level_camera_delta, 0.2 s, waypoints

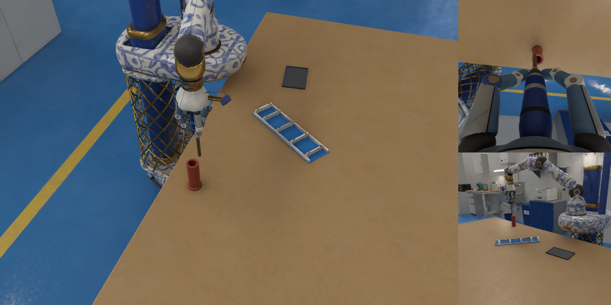R -104 813 914, -1 100 1, -68 0 -73, 21, tips 0 -20 145, 18 10 146, -13 8 146. Base. Camera 1056, -1 71 71, 100 1 0

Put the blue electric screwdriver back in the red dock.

R481500494499500501501t499528483i463477467m534482472 B500500500
